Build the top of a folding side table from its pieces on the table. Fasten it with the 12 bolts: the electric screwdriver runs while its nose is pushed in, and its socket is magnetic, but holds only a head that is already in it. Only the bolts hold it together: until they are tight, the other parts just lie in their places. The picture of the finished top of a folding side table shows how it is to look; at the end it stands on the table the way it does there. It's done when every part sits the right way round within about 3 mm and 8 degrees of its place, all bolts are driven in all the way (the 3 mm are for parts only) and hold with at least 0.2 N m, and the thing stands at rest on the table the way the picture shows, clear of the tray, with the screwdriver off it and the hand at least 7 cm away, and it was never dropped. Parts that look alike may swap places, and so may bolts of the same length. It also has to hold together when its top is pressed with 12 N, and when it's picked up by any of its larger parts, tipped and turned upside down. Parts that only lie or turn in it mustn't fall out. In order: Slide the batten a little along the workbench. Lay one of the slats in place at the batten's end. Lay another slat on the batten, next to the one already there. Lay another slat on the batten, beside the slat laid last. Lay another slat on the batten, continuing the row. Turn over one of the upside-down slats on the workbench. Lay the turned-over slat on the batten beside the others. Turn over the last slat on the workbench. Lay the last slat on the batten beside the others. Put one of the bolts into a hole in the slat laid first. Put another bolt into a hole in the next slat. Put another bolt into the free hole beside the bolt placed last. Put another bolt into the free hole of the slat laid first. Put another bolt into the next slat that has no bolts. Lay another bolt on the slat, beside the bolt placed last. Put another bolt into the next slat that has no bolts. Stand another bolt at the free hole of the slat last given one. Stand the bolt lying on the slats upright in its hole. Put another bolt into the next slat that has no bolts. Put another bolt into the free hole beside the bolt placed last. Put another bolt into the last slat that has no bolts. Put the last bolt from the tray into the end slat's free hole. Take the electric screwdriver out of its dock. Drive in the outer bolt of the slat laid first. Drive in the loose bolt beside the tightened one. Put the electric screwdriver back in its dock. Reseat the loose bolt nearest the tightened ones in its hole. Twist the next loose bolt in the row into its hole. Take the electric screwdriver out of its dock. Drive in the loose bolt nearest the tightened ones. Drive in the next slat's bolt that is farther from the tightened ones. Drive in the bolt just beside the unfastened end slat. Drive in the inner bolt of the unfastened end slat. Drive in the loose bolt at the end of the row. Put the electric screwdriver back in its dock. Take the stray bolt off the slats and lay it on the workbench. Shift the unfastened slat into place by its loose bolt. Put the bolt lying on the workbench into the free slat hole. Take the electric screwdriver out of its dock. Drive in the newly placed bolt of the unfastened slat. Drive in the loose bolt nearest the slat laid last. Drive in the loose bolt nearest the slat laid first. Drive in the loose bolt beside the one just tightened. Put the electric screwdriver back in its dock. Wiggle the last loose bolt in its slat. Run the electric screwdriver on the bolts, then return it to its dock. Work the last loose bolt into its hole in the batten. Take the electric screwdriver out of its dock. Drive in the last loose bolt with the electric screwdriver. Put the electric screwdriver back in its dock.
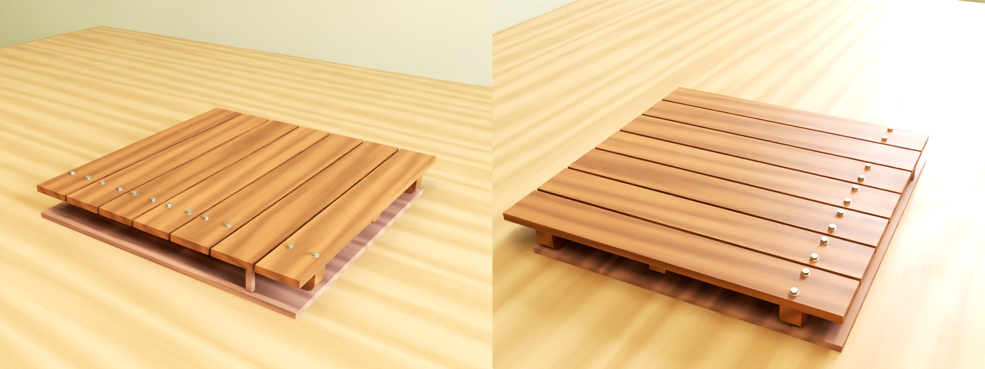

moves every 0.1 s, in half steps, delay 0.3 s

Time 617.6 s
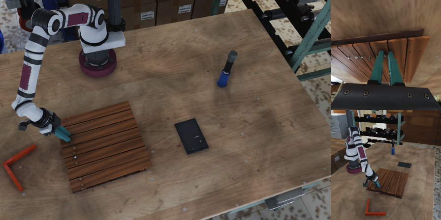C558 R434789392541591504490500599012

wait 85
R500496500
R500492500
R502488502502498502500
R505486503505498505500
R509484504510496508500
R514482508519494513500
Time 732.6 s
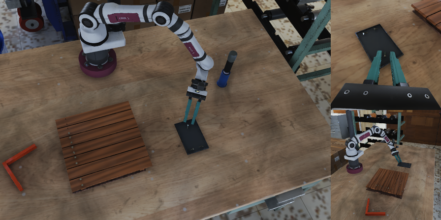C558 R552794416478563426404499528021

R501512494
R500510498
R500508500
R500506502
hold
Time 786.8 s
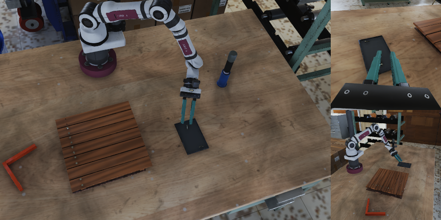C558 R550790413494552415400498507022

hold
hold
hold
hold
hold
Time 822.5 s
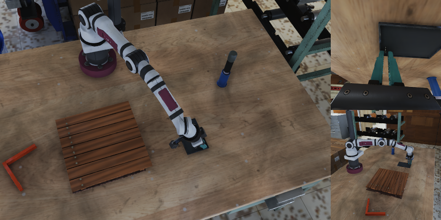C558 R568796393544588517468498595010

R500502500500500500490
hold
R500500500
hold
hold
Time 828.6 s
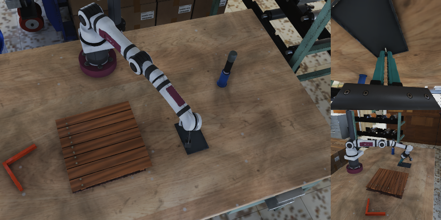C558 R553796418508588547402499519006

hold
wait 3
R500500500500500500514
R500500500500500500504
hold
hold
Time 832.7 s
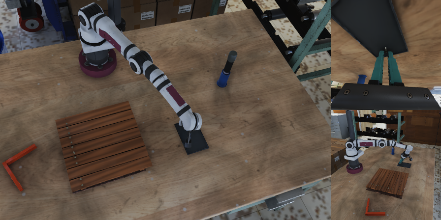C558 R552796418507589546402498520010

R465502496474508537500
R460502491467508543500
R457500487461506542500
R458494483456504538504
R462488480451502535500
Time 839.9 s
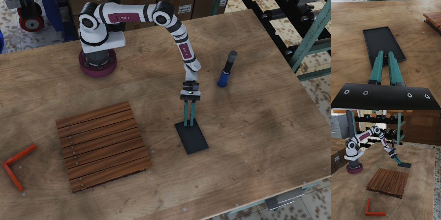C558 R552797414495553415400499505013

hold
hold
hold
hold
hold
hold
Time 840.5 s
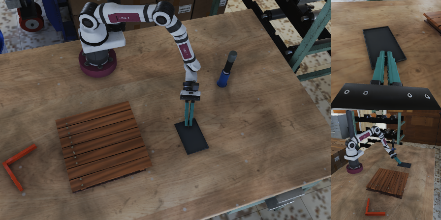C558 R552797414496553415400499505006

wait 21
R500498500
R500492500
R495486497500502500500
R488482490502504502500
R476476480503508504500
R459472467503514506500
R442472458507522505500
R424474453509526506500
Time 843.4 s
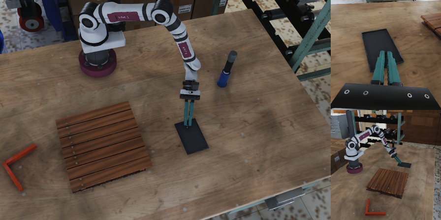C558 R549793412493554416400498508006

R410476451512530508500
R402478451514532508500
R398480455513532506500
R396482464515534505500
R391484471519534505500
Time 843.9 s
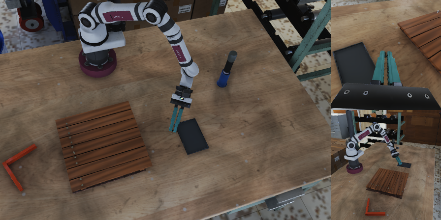C558 R529786399471561426405491530006

R390486477521534502500
R389486483520534500500
R391488491522534498500
R390488500524534496500
R390488508525534493500
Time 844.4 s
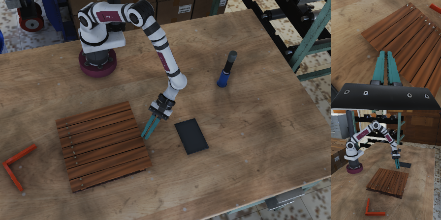C558 R500782391451571450418481555006

R391492516527534491500
R393494525528534487500
R396498533527536483500
R403502536528536477500
R410504541528536473500
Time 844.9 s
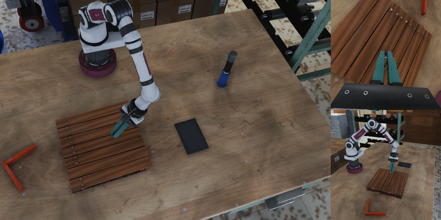C558 R471780394448584486436472572006

R417502546525536469500
R425504546520536464500
R433506547515536461500
R440506541509536460500
R448504536505536459500
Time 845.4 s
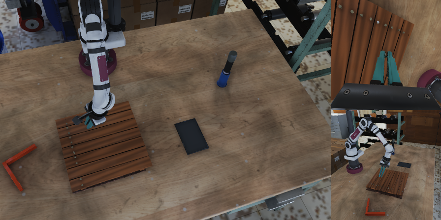C558 R448780404475595520454470583006

R450502527499536460500
R453502519493534461500
R457506512488532466500
R461510509485528474500
R469514506489520482500
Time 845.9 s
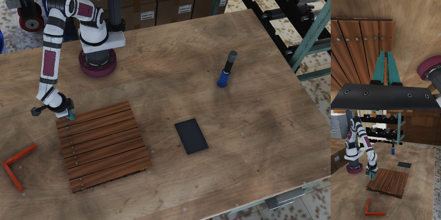C558 R433781412521595523474483595006

R478516502492514489500
R486516501495508495500
R494516501498504498500
R498512500
hold
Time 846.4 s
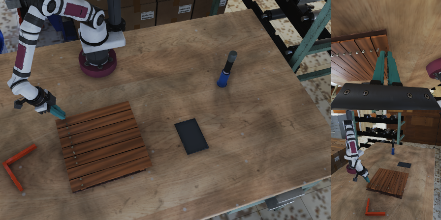C558 R426784413540591508490495599006

hold
hold
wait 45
R500502500498500498500
R502506500
R502508500
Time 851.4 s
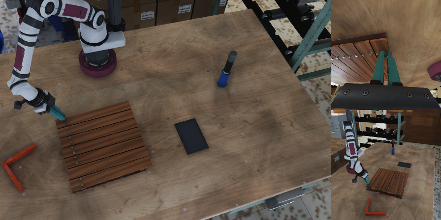C558 R426786413540591508491495599006

R500506500
R500504500
R500504500
hold
R500502500
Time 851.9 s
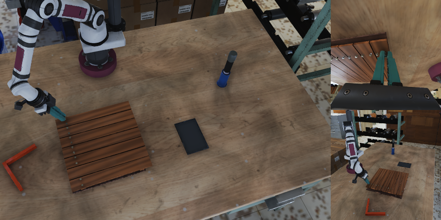C558 R426787413540591507491497599006

R500504500
R500504500
R500504500
hold
hold
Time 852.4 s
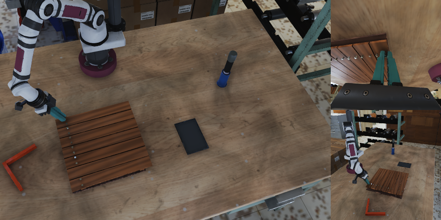C558 R426788413540591507490496599006

hold
hold
R500500500500500500514
R500500500500500500506
hold
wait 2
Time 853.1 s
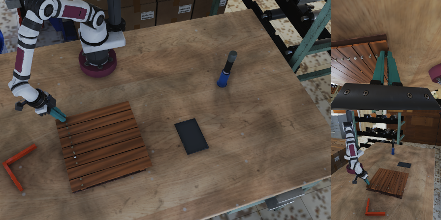C558 R426789413540591507490497599006

hold
hold
hold
hold
hold
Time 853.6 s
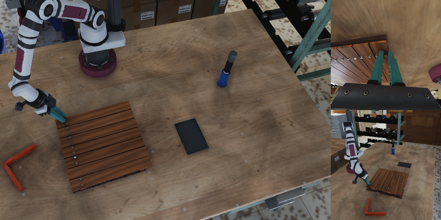C558 R426789413540591507491497599012

hold
hold
hold
hold
hold
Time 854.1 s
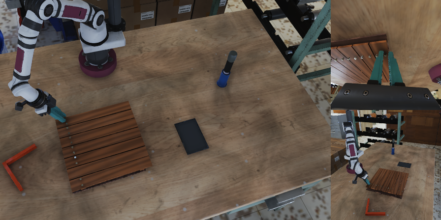C558 R426789413540591507491497599012

hold
hold
hold
hold
hold
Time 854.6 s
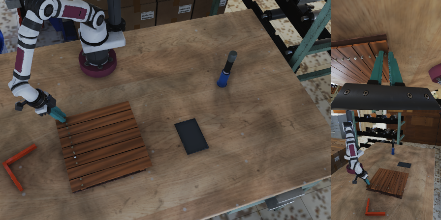C558 R426789413540591507491497599012

hold
hold
hold
hold
hold
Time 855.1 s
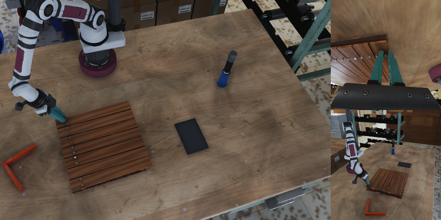C558 R426789413540591507491497599012

hold
hold
hold
hold
hold
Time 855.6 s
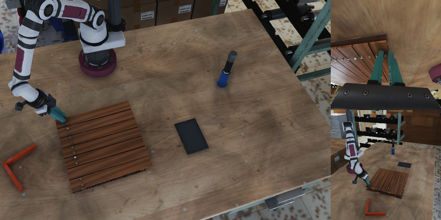C558 R426789413540591507491497599012

hold
hold
hold
hold
hold
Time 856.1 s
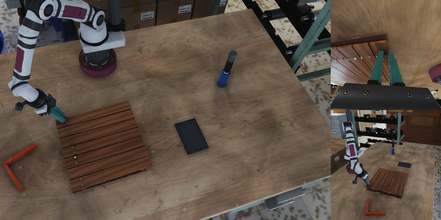C558 R426789413540591507491497599012

hold
hold
hold
hold
hold
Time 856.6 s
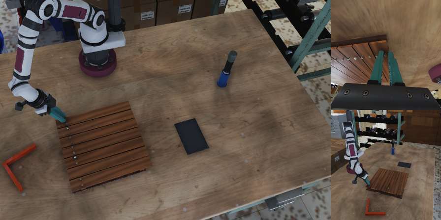C558 R426789413540591507491497599012

hold
hold
hold
hold
hold
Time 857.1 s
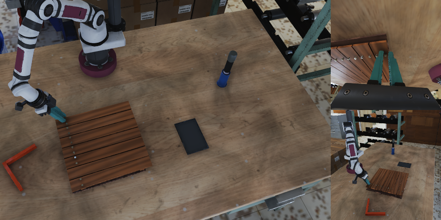C558 R426789413540591507491497599012

hold
hold
hold
hold
hold
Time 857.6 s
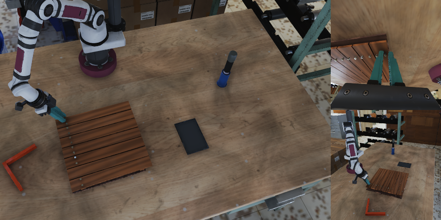C558 R426789413540591507491497599012

hold
hold
hold
hold
hold
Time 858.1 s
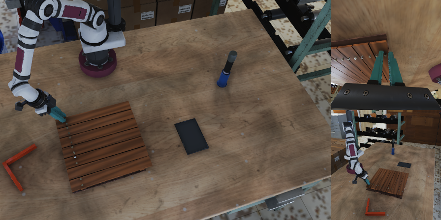C558 R426789413540591507491497599012

hold
hold
hold
hold
hold
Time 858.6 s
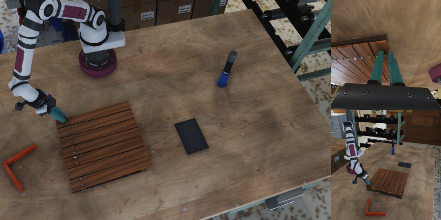C558 R426789413540591507491497599012

hold
hold
hold
hold
hold
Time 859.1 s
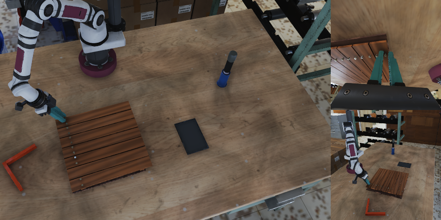C558 R426789413540591507491497599012

hold
hold
hold
hold
hold
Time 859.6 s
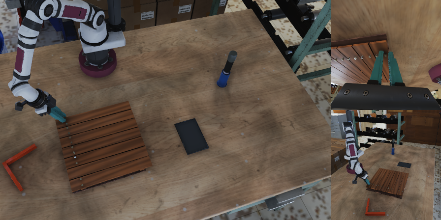C558 R426789413540591507491497599012

hold
hold
hold
hold
hold
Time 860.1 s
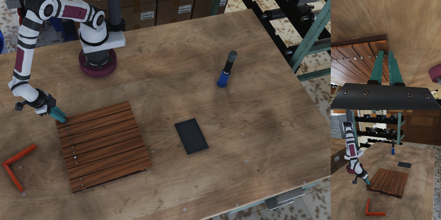C558 R426789413540591507491497599012

hold
hold
hold
hold
hold
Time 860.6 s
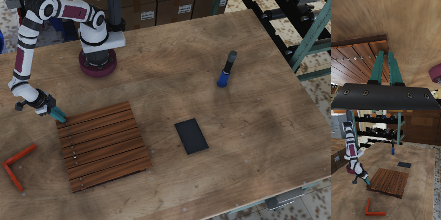C558 R426789413540591507491497599012

hold
hold
hold
hold
hold
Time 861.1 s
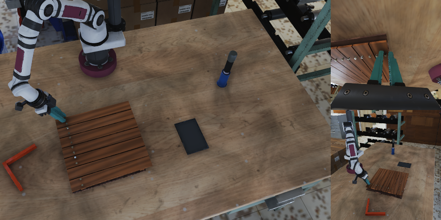C558 R426789413540591507491497599012

hold
hold
hold
hold
hold
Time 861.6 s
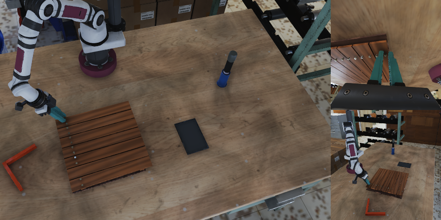C558 R426789413540591507491497599012

hold
hold
hold
hold
hold
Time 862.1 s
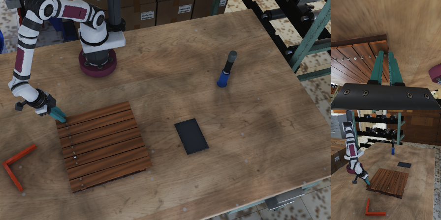C558 R426789413540591507491497599012

hold
hold
hold
hold
hold
